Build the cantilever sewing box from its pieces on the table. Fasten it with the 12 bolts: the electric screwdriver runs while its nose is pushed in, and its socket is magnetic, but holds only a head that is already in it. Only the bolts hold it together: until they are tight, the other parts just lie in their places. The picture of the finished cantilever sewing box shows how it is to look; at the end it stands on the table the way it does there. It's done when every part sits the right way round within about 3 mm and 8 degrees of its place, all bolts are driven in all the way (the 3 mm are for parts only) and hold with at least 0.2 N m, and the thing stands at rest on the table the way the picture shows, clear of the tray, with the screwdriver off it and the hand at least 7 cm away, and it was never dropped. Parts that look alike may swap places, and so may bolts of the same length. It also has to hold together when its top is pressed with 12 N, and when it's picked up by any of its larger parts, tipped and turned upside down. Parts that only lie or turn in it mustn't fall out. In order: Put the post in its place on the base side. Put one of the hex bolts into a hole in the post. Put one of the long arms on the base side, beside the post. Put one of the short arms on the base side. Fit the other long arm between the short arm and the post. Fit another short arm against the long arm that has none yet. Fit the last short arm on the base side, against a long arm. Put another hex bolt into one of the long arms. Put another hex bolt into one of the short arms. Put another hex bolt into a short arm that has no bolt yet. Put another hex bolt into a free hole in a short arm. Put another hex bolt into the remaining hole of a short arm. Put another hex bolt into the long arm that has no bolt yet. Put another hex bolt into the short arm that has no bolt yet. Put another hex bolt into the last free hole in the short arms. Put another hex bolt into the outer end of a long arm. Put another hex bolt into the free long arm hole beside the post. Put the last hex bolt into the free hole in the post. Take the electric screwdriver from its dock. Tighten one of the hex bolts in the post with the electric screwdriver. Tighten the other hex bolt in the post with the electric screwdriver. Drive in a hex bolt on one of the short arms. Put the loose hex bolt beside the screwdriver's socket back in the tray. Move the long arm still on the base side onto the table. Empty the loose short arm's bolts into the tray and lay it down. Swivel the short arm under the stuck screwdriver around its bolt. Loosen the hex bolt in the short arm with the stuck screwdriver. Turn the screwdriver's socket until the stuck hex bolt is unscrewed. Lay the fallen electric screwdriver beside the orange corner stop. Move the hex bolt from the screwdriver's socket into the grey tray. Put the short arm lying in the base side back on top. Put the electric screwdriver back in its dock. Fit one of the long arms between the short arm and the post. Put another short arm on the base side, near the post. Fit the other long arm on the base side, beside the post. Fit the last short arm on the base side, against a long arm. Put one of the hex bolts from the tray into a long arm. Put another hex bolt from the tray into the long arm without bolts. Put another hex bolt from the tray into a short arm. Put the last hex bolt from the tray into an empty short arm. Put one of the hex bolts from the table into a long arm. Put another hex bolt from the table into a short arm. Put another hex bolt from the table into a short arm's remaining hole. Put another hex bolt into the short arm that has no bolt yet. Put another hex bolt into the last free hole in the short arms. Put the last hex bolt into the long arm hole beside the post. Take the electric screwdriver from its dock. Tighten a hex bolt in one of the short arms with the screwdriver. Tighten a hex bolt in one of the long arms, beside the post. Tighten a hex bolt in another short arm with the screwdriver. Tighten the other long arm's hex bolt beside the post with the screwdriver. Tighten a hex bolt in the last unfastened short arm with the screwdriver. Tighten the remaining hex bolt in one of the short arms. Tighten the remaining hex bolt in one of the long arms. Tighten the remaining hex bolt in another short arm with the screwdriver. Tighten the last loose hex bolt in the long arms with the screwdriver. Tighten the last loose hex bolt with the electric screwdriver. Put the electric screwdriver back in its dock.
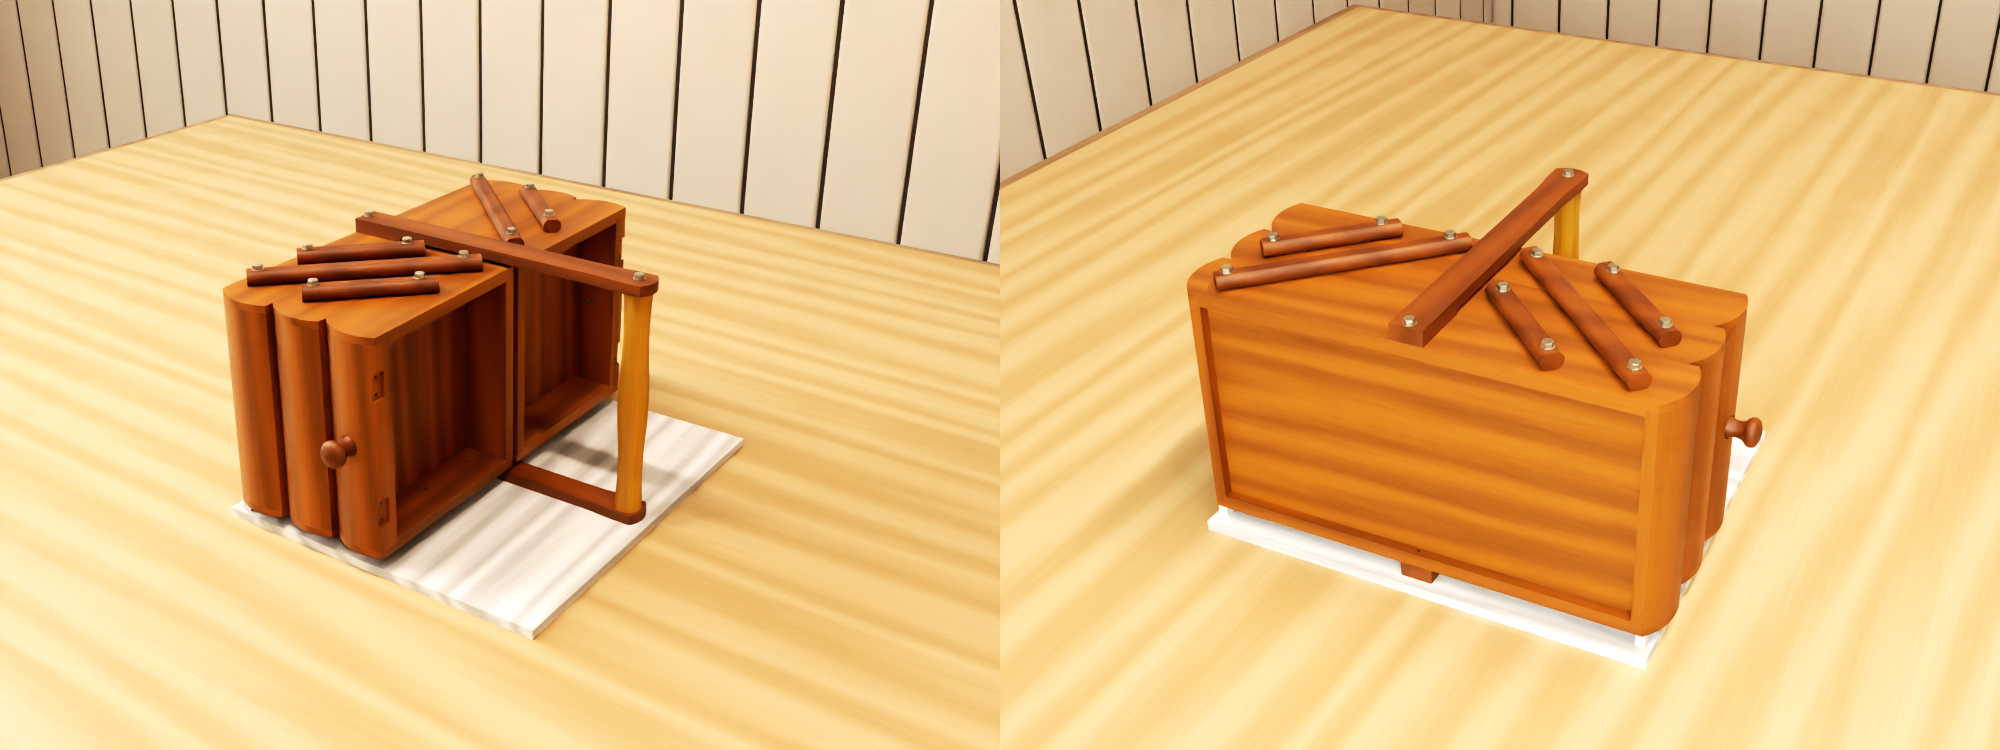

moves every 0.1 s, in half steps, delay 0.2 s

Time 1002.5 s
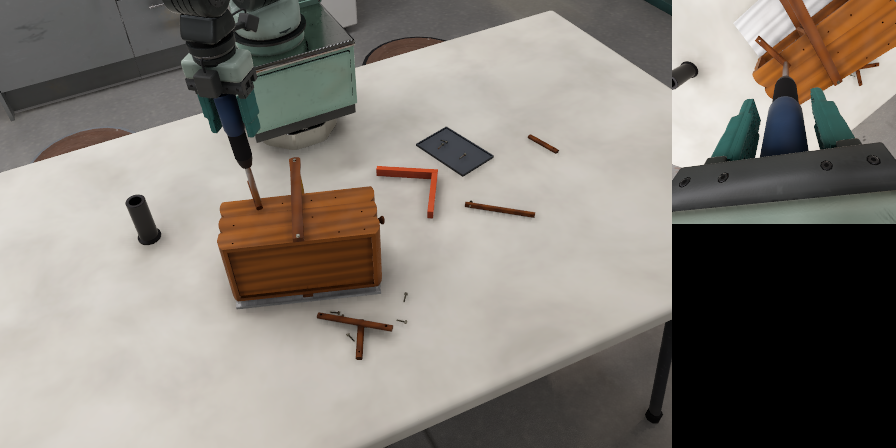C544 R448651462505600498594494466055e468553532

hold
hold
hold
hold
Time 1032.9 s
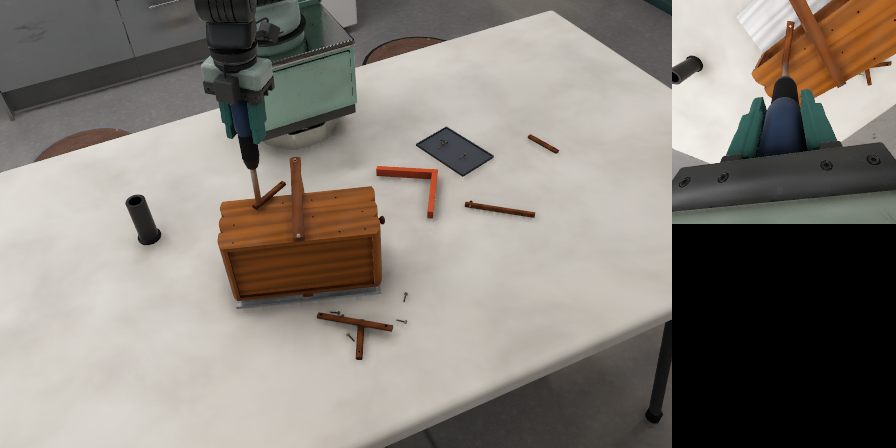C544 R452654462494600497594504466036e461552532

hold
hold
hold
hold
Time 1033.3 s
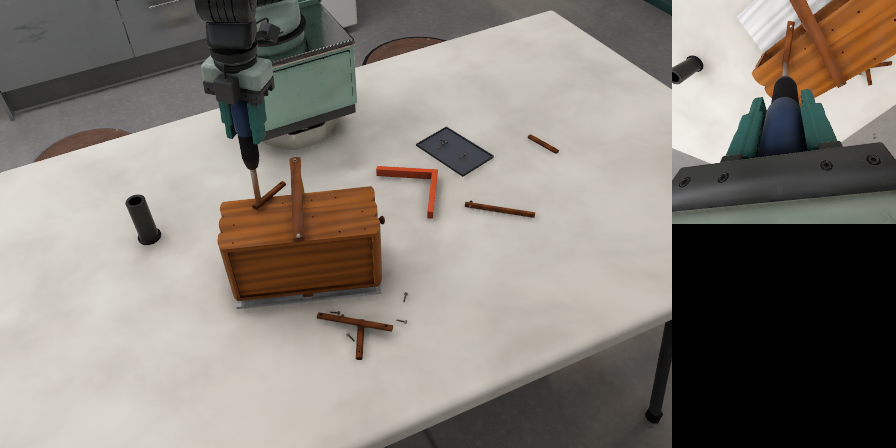C544 R451654462494600497594504466036e462552532

hold
hold
hold
hold
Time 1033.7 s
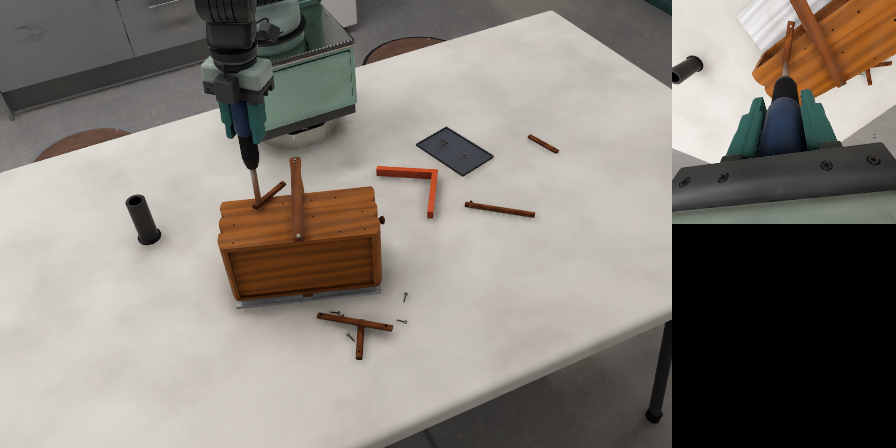C544 R451654462494600497594504466036e462552532

hold
hold
hold
hold
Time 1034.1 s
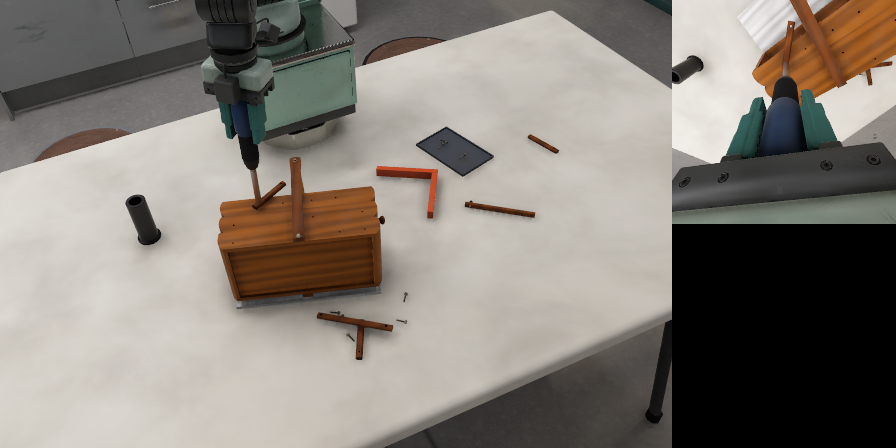C544 R451654462494600497594504466036e462552532

hold
hold
hold
hold
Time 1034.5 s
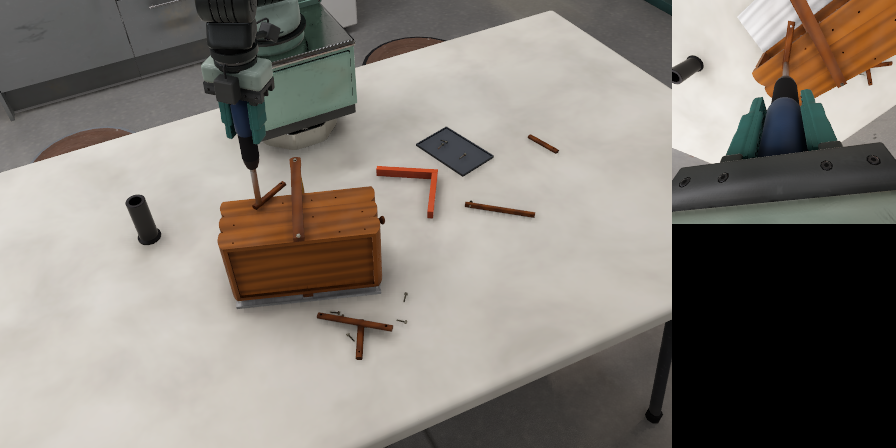C544 R451654462494600497594505466036e462552532

hold
hold
hold
hold
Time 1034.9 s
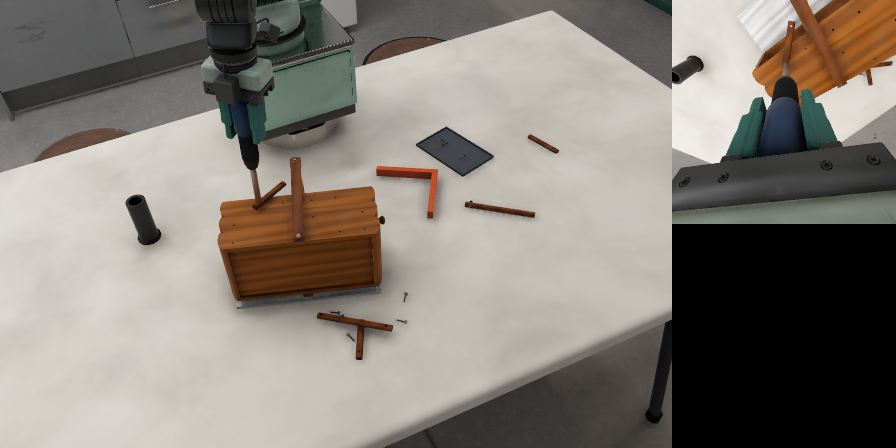C544 R451654462494600497594505466036e462552532

hold
hold
hold
hold
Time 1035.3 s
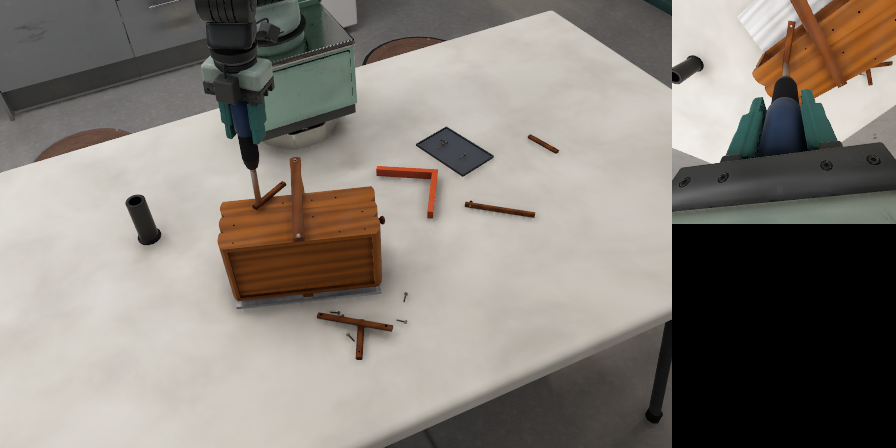C544 R451654462494600497594505466036e462552532

hold
hold
hold
hold
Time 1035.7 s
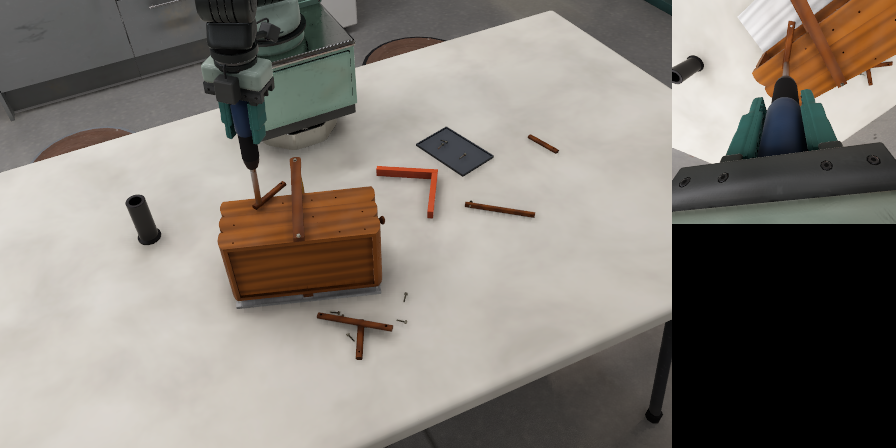C544 R451654462494600497594505466036e462552532

hold
hold
hold
hold
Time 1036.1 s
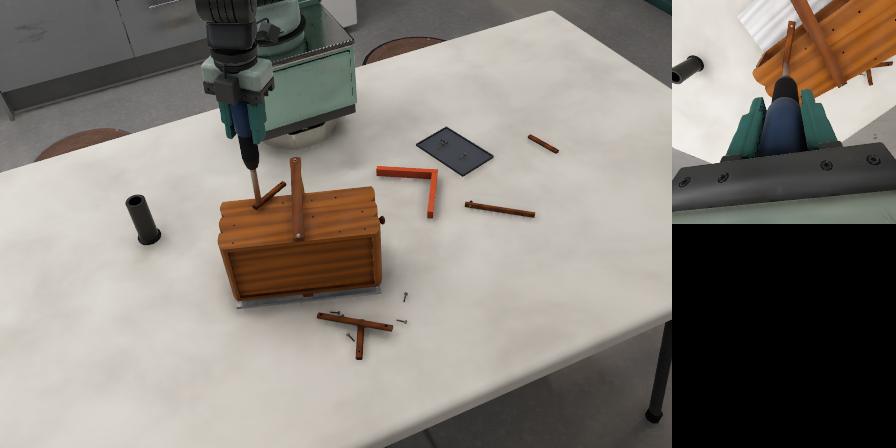C544 R451654462494600497594505466036e462552532

hold
hold
hold
hold
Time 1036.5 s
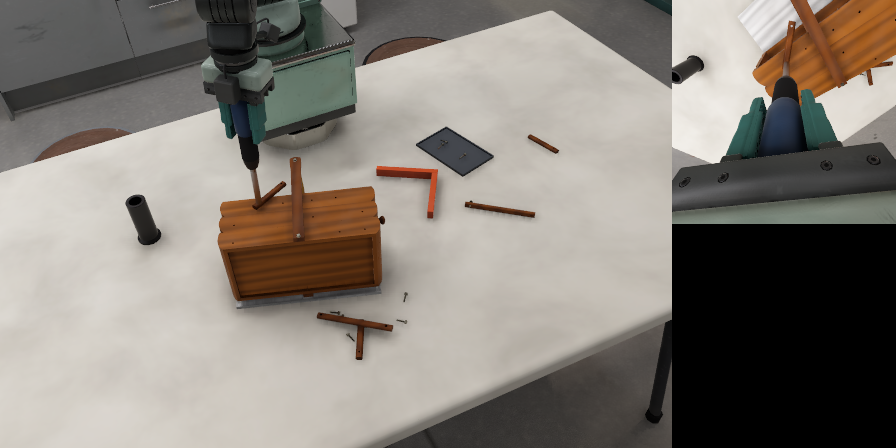C544 R451654462494600497594505466036e462552532

hold
hold
hold
hold
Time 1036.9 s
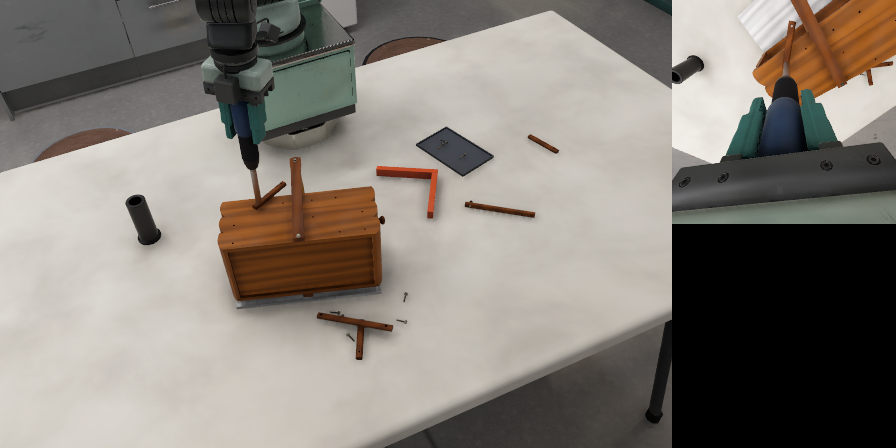C544 R451654462494600497594505466036e462552532

hold
hold
hold
hold
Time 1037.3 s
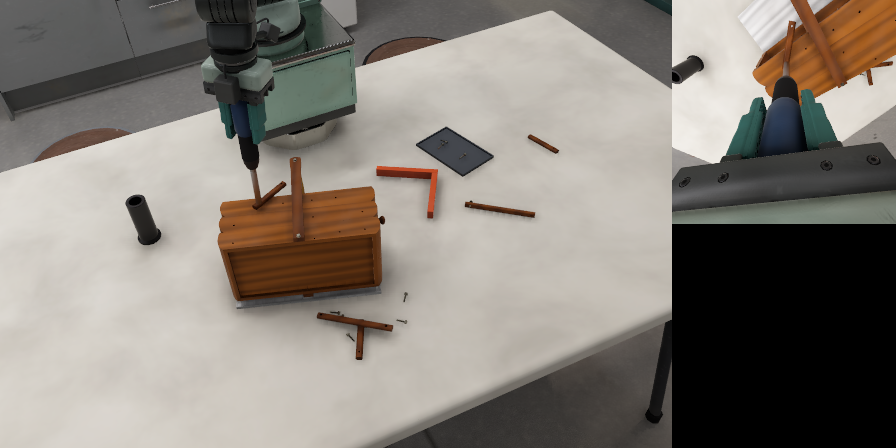C544 R451654462494600497594505466036e462552532

hold
hold
hold
hold
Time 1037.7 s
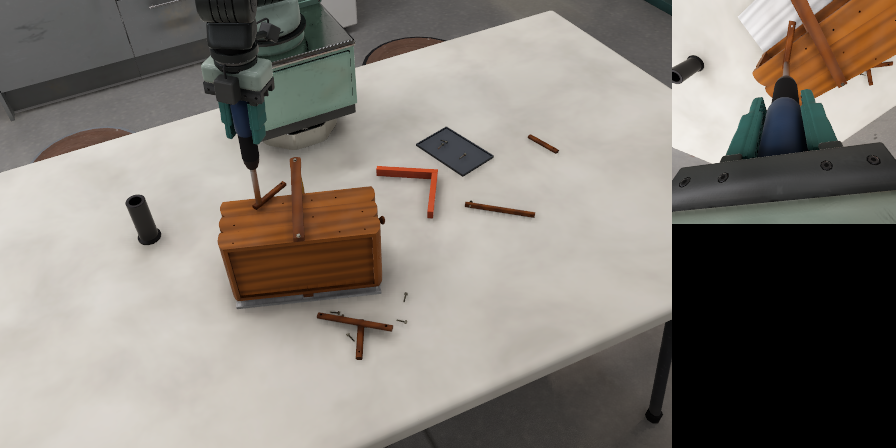C544 R451654462494600497594505466036e462552532

hold
hold
hold
hold
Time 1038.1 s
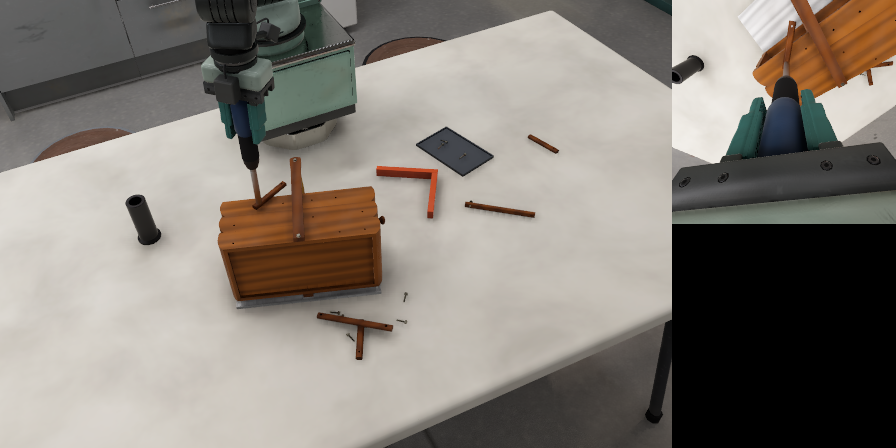C544 R451654462494600497594505466036e462552532

hold
hold
hold
hold
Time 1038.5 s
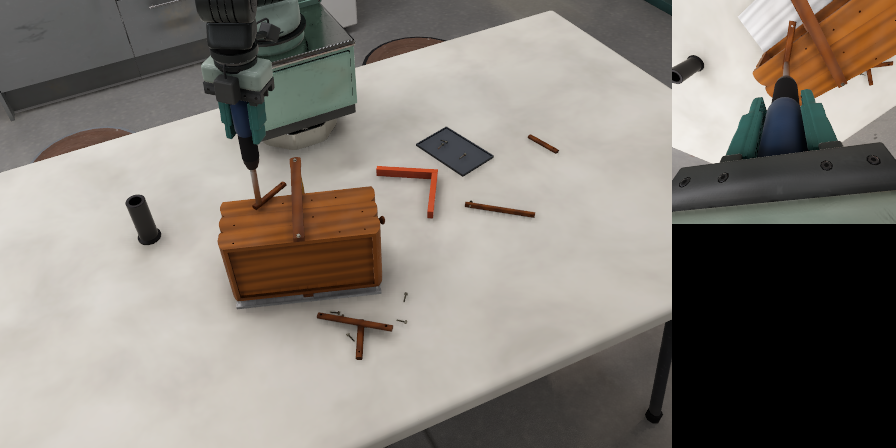C544 R451654462494600497594505466036e462552532

hold
hold
hold
hold
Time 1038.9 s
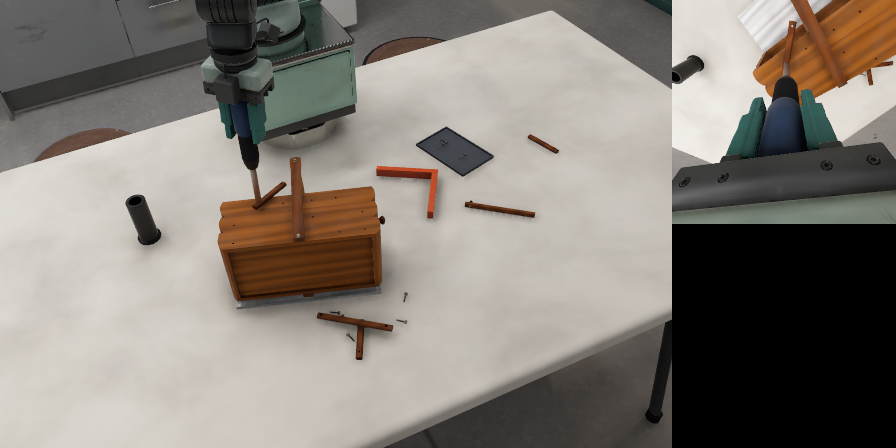C544 R451654462494600497594505466036e462552532

hold
hold
hold
hold
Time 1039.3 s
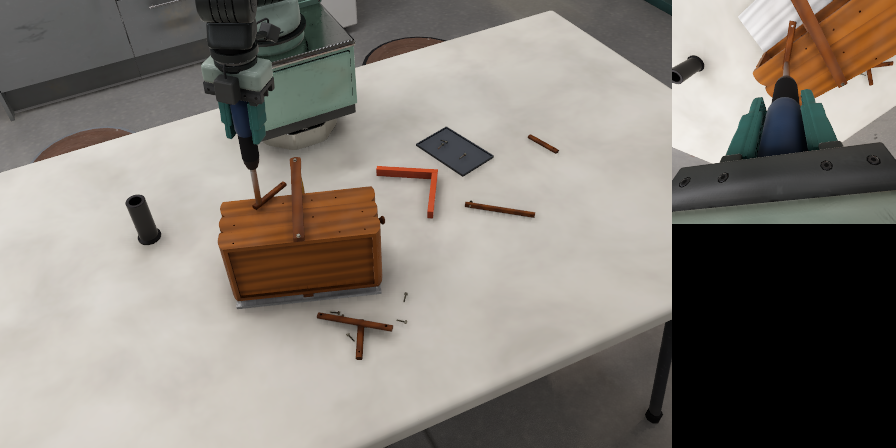C544 R451654462494600497594505466036e462552532

hold
hold
hold
hold
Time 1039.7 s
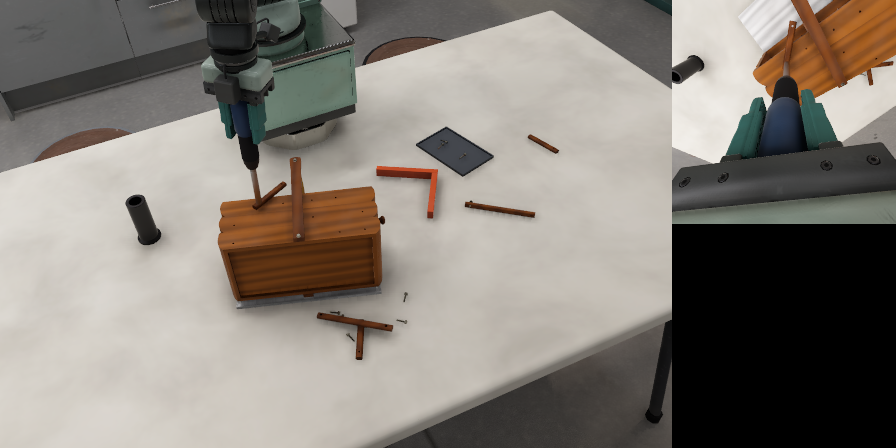C544 R451654462494600497594505466036e462552532

hold
hold
hold
hold
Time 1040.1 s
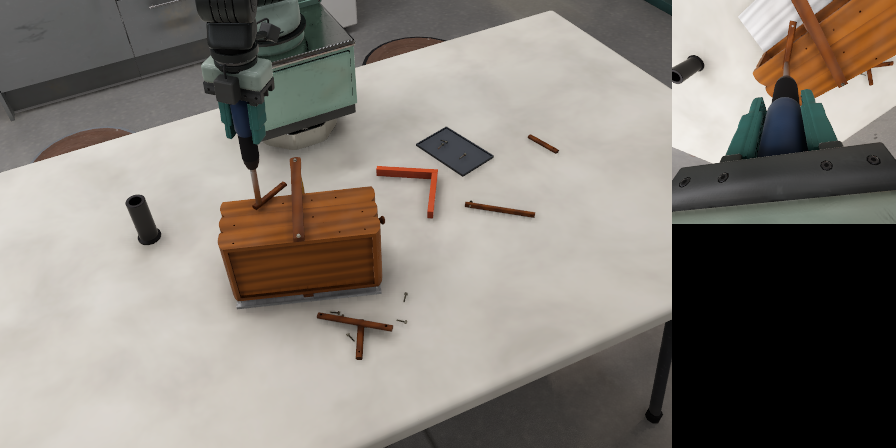C544 R451654462494600497594505466036e462552532

hold
hold
hold
hold
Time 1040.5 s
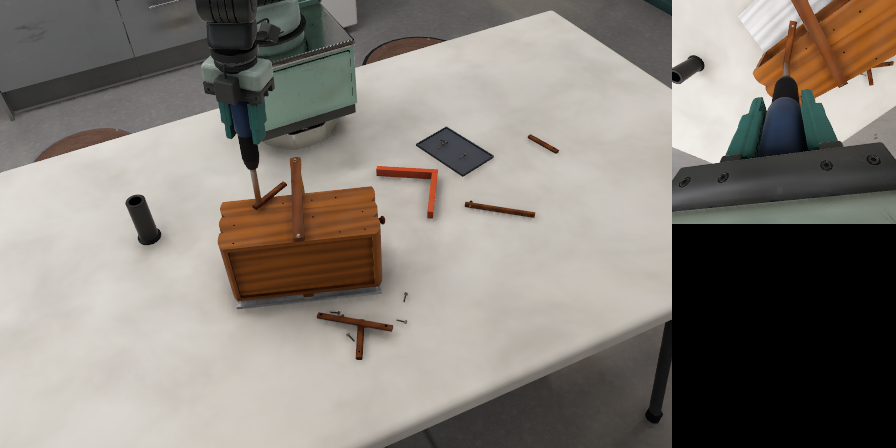C544 R451654462494600497594505466036e462552532

hold
hold
hold
hold
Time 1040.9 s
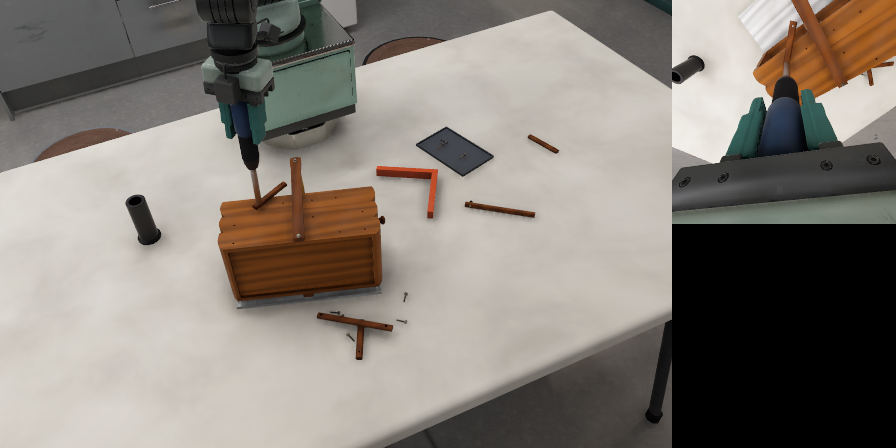C544 R451654462494600497594505466036e462552532

hold
hold
hold
hold
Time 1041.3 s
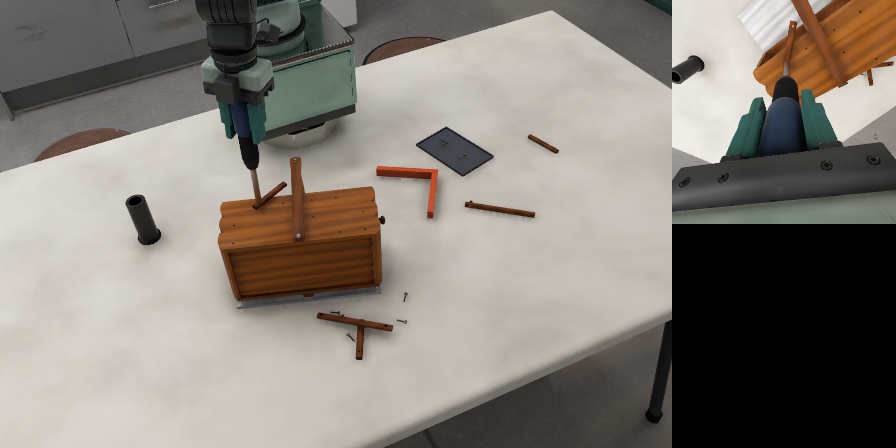C544 R451654462494600497594505466036e462552532

hold
hold
hold
hold
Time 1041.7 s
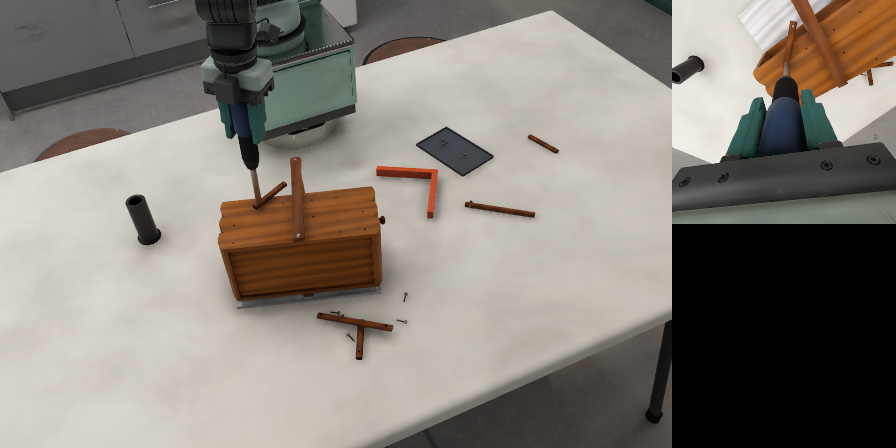C544 R451654462494600497594505466036e462552532

hold
hold
hold
hold
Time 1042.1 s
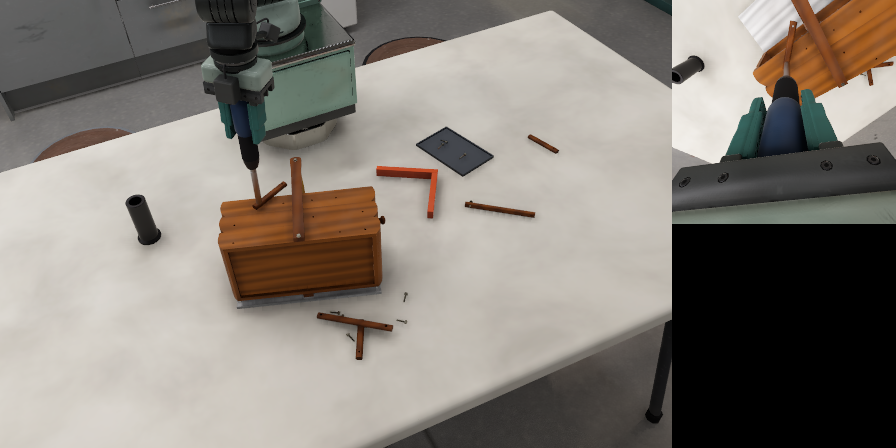C544 R451654462494600497594505466036e462552532

hold
hold
hold
hold
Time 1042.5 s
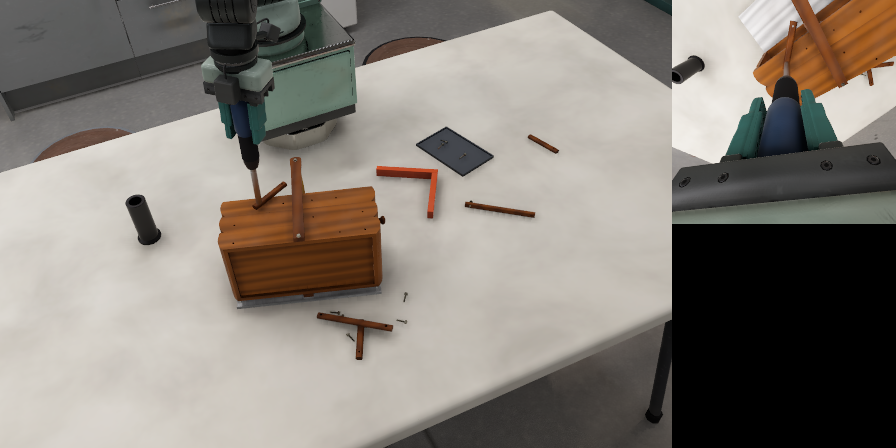C544 R451654462494600498594505466036e462552532

hold
hold
hold
hold
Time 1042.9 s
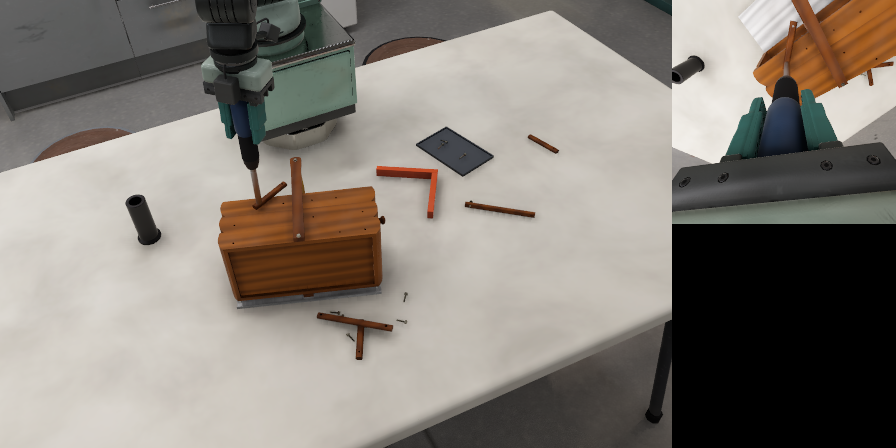C544 R451654462494600498594505466036e462552532

hold
hold
hold
hold
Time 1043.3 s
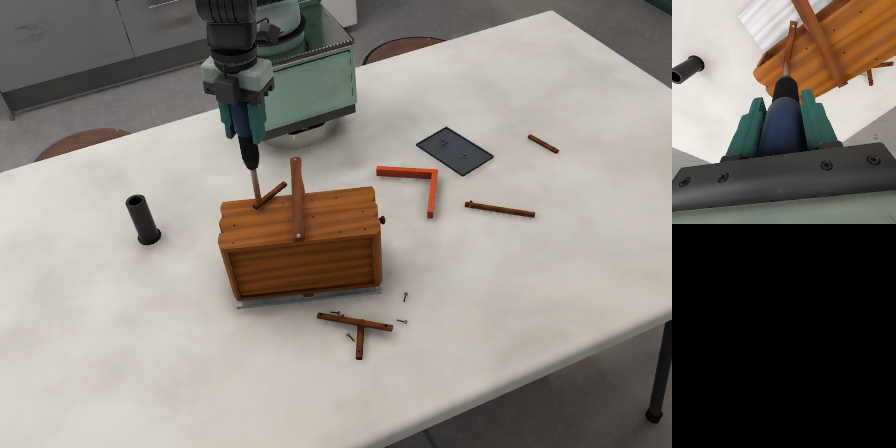C544 R451654462494600497594505466036e462552532

hold
hold
hold
hold
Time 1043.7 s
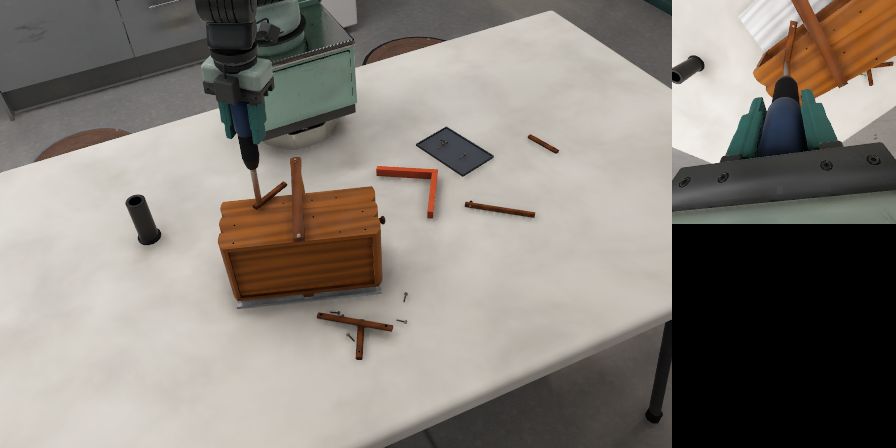C544 R451654462494600497594505466036e462552532

hold
hold
hold
hold
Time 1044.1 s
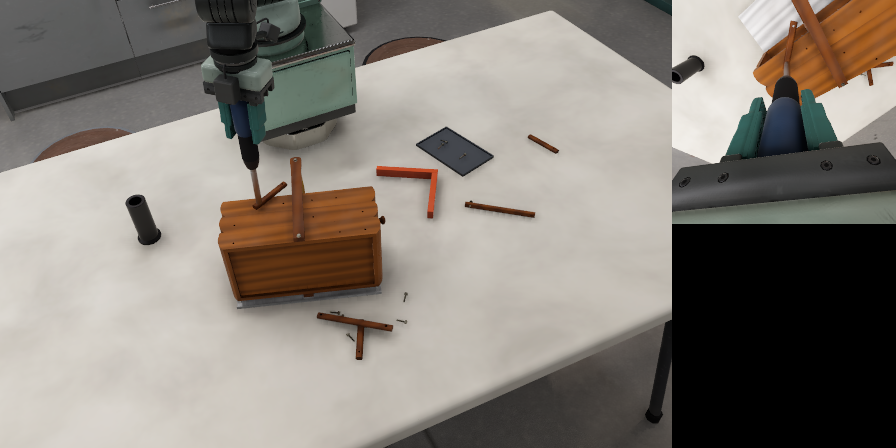C544 R451654462494600497594505466036e462552532

hold
hold
hold
R506520503
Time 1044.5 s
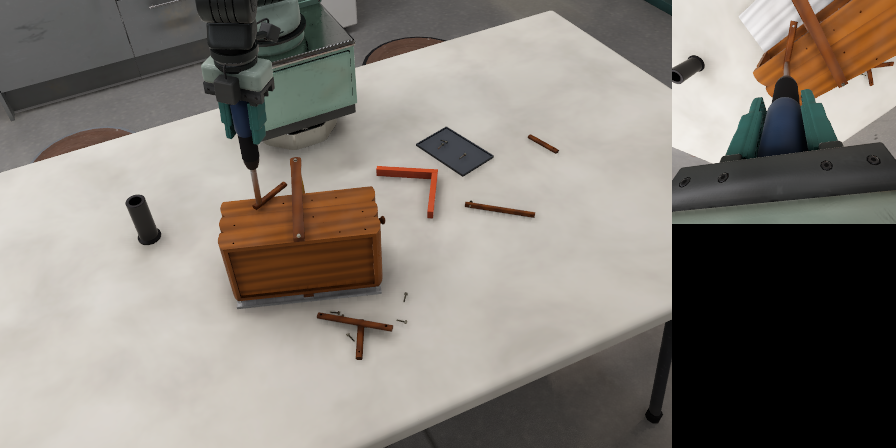C544 R451654462494600497594505466036e462552532

R506520503507500513500
R504518504507500510500
R504518504505500509500
R504518504504498507500
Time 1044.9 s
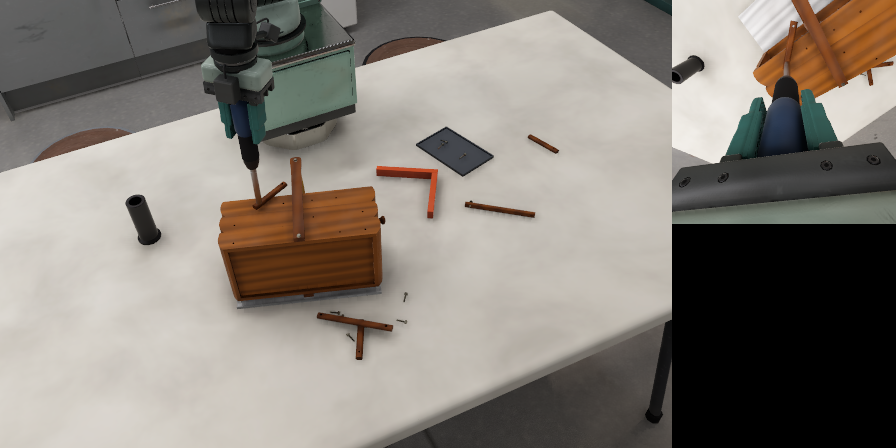C544 R451654462494600497594505466036e461552532

R504518504503498506500
R504518504504500504500
R504518502504500504500
R506518503
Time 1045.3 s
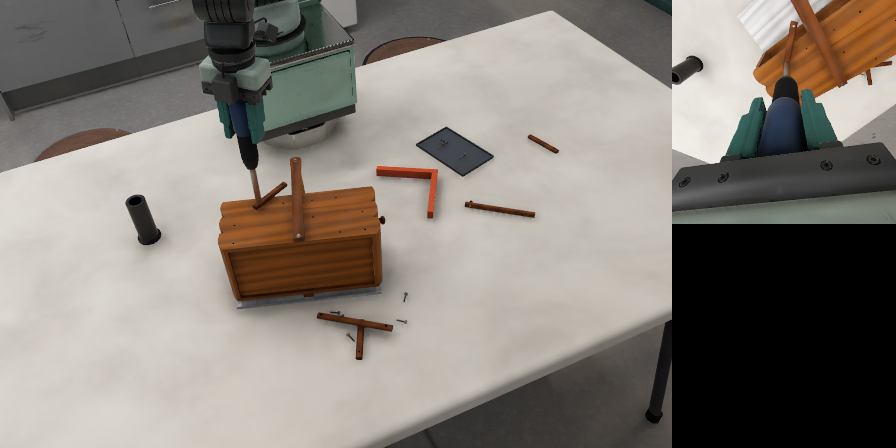C544 R451654462495600496594503466036e461552533

R506520503
R506516503
hold
R506518503
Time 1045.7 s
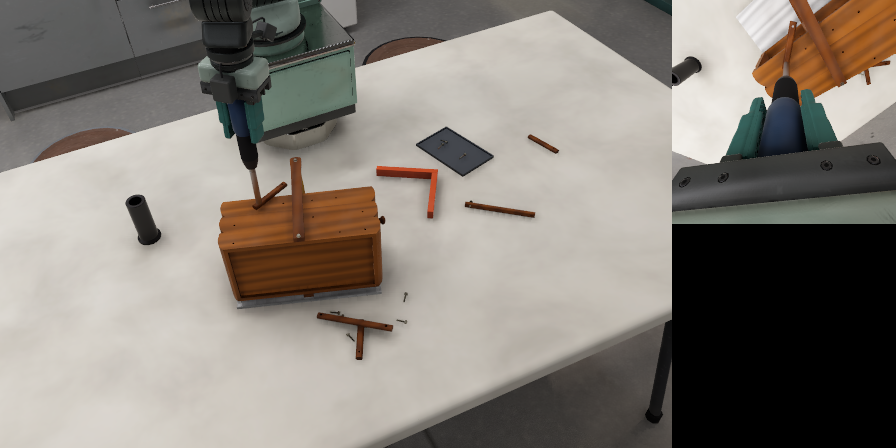C544 R451654462496600496594502466036e461552533

hold
hold
hold
hold
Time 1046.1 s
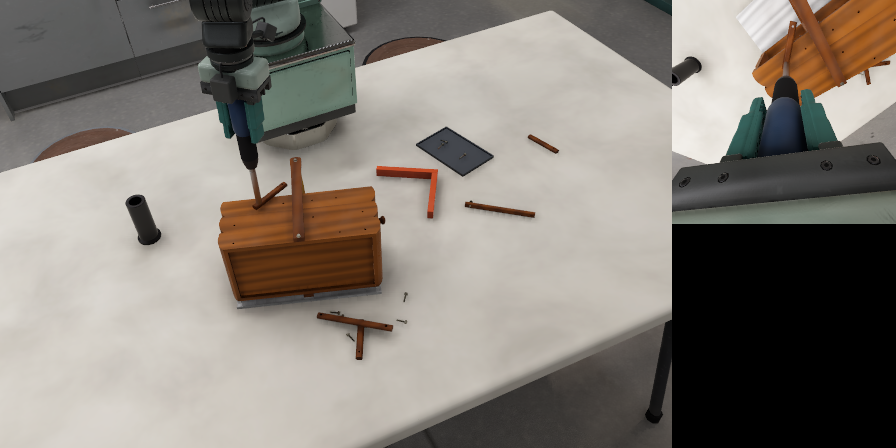C544 R451654462496600496594502466036e460552533

hold
Re505506487
hold
hold
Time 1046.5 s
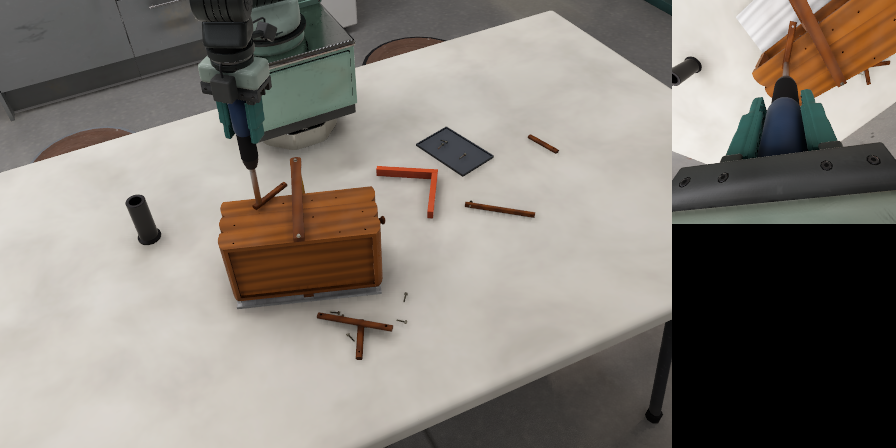C544 R451654462496600496594502466036e460551533

hold
hold
hold
hold
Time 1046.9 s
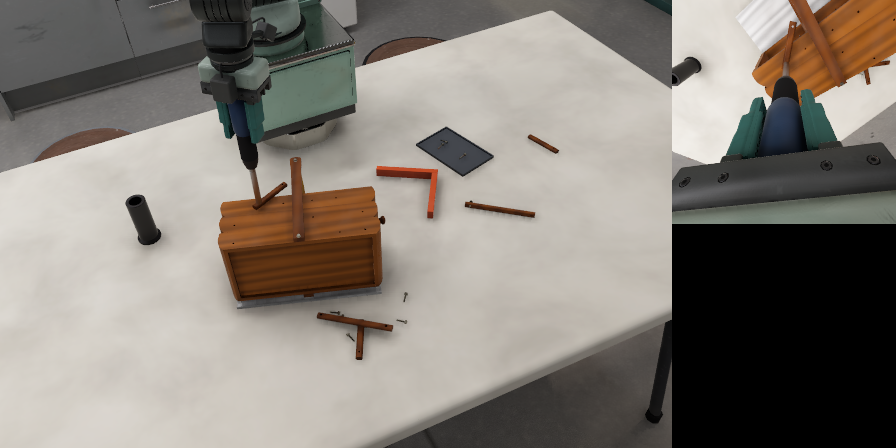C544 R451654462496600496594502466036e459551533

hold
R503514503503498506500
R503512503504498504500
R503512503503500503500
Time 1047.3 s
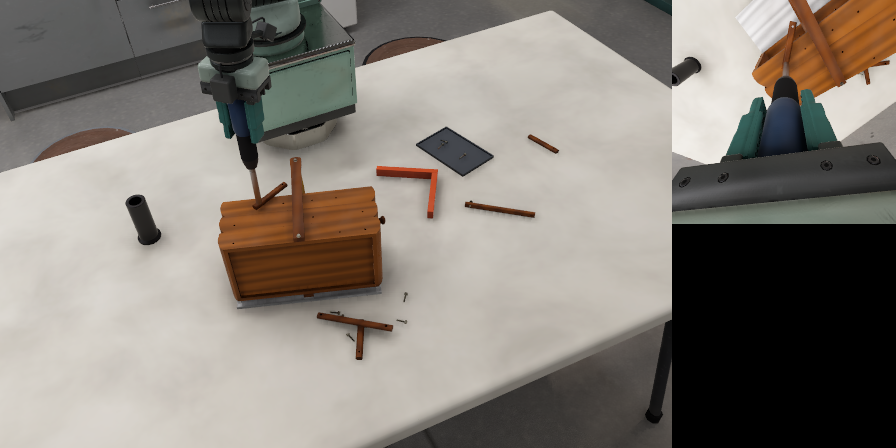C544 R451654462497600496594502466036e459551533

R501512504501500501500
R501512504500500500500
R501512501501500499500
R501510501
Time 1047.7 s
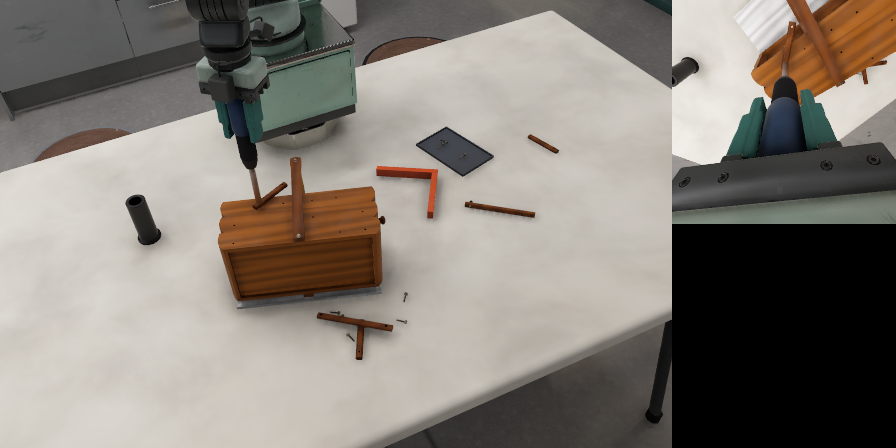C544 R450654462499600494594499466035e458551534

hold
R500510503503500503500
hold
R501512501
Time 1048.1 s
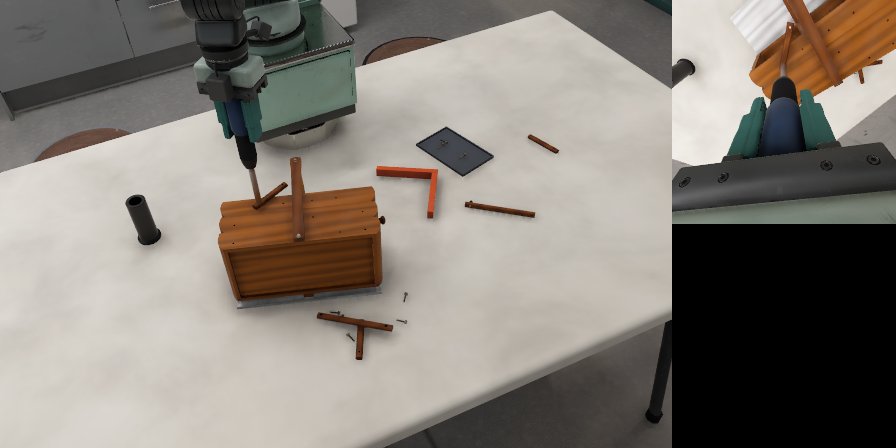C544 R450654462501600494594497466034e458551534

hold
R501510501
hold
hold
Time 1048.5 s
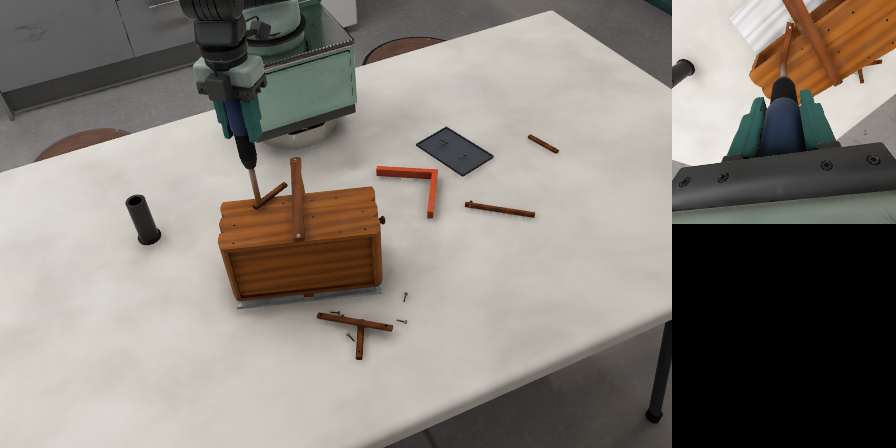C544 R450654462501600494594497466034e458551534

hold
hold
hold
hold
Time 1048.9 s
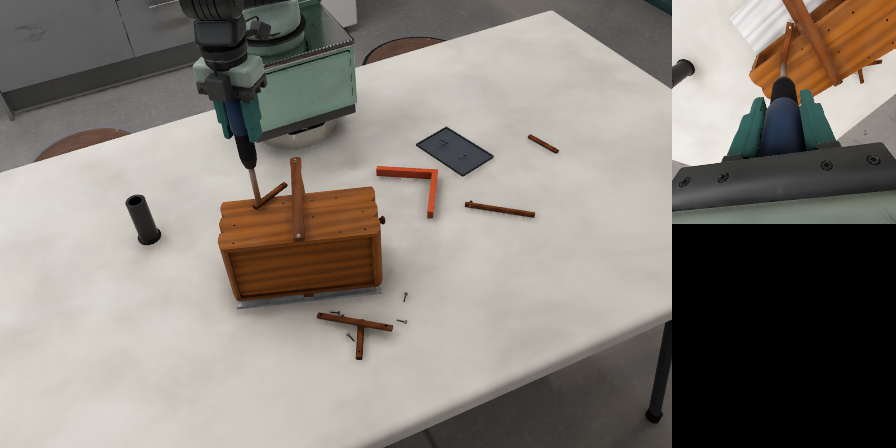C544 R450654462501600494594497466034e457551534

hold
hold
hold
hold
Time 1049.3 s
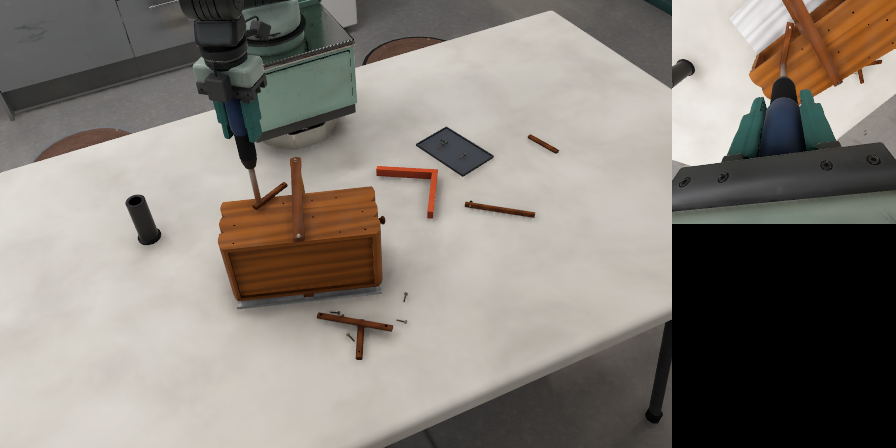C544 R450654462501600494594497466034e458551534

hold
hold
R500508503
R500506503501498501500
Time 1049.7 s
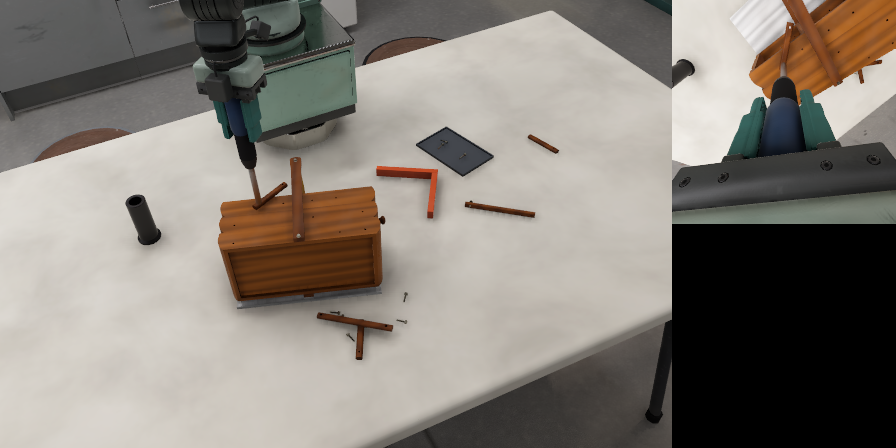C544 R450654462501600494594497466034e458551534

R500502503
R501500501
R500500503501500501500
hold
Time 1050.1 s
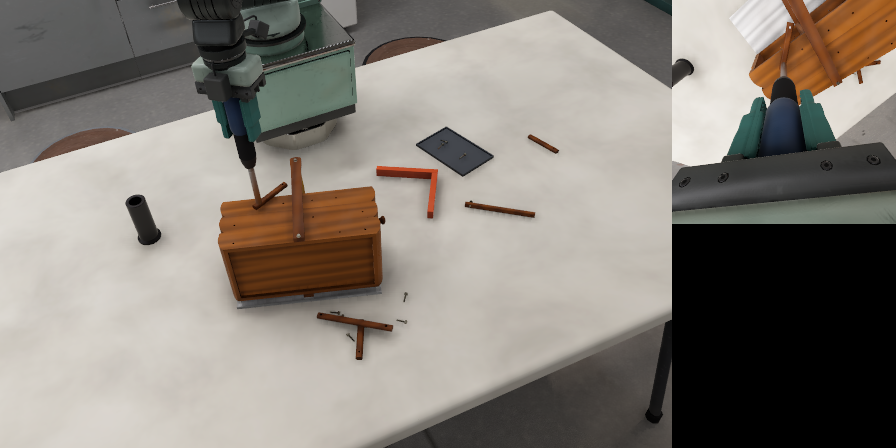C544 R450654463502600493594496467034e457550534

hold
hold
R501502501
hold
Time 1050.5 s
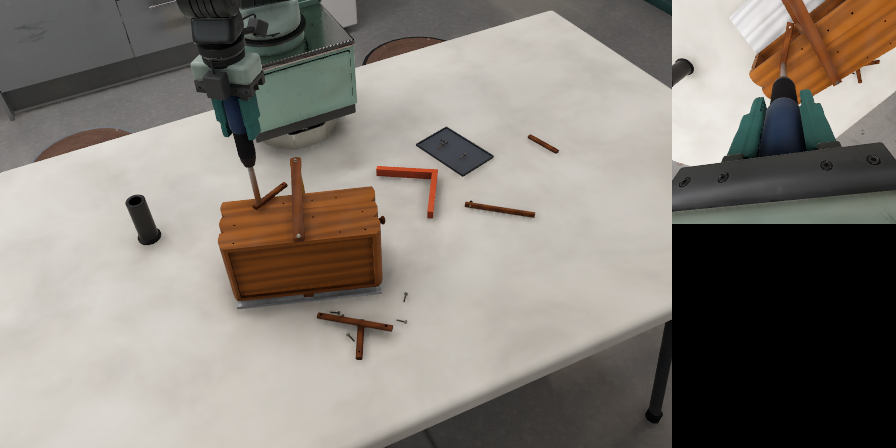C544 R450653463502600493594495467034e457550535

hold
hold
hold
hold
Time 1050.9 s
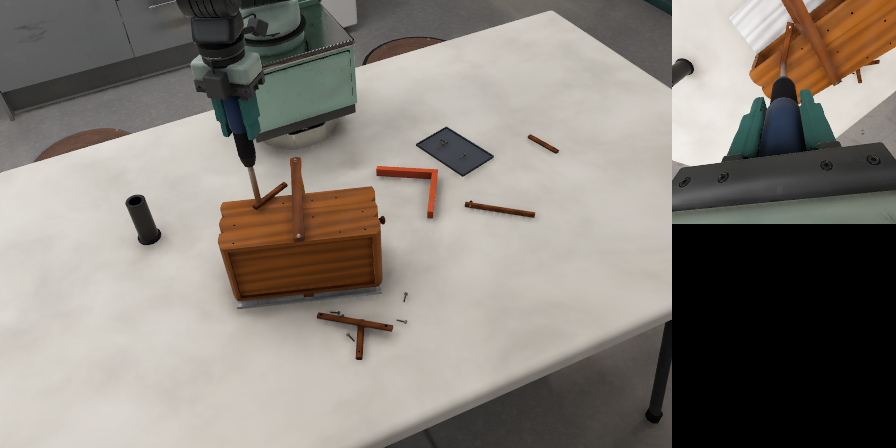C544 R450653463503600493594495467034e457550535

hold
hold
hold
hold
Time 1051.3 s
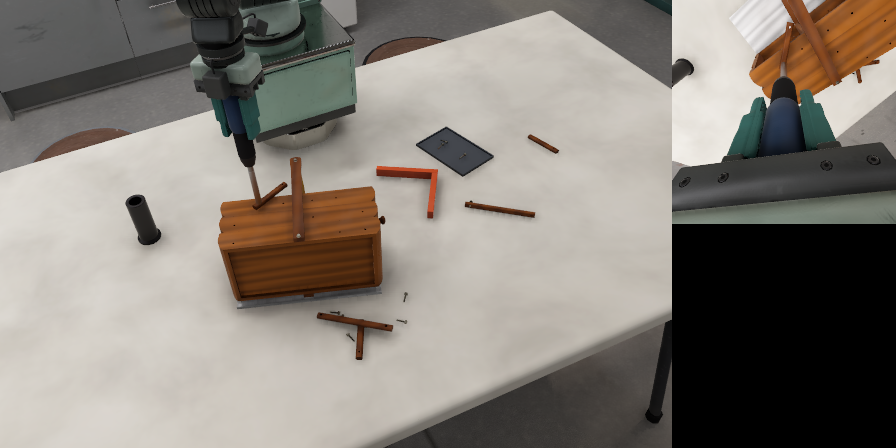C544 R450653463502600493594495467034e457550535

hold
hold
hold
R501504501501500501500
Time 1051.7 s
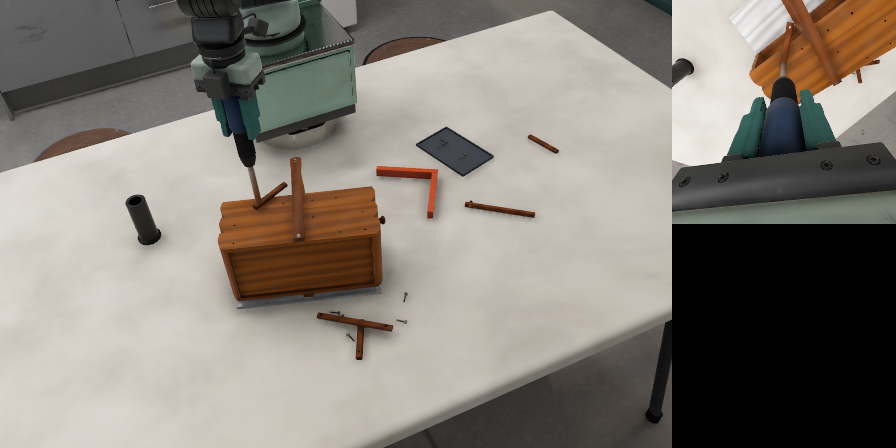C544 R450653463502600493594495467034e457550535

R500502500
R500502500500500500500
R500502500499500499500
R500502500499500499500
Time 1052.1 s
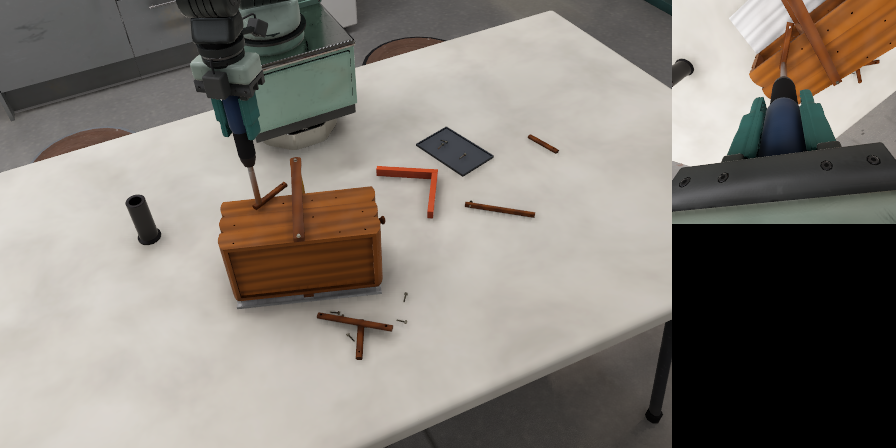C544 R450653463503600493594495466034e457550535

R500502500500500497500
hold
R503502500499500499500
hold
